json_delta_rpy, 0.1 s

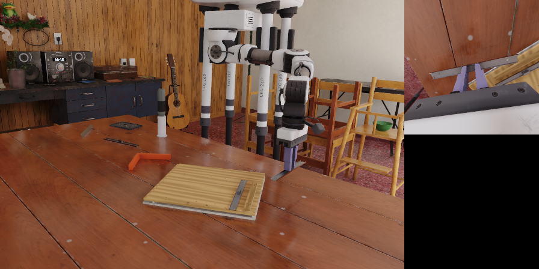R 646 461 83, 0 0 -100, 99 -15 0, 17. Base. Camera 1597 730 439, -82 -50 -27, -53 85 2

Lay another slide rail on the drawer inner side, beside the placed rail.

{"arm": {"position": {"x": 7.3, "y": -7.3, "z": 1.0}, "rotation": {"roll": 0.0, "pitch": 0.0, "yaw": -7.2}, "grip": 0.20}}
